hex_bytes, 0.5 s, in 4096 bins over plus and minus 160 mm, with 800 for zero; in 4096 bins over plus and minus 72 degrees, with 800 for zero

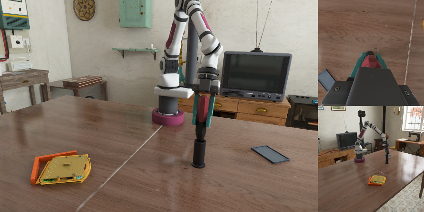R 142 255 643, -13 94 -32, -93 0 36, 33. Camera 416, 1 30 95, 100 -2 0

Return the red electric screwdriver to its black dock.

7FF7FD80C7FA8027FA436
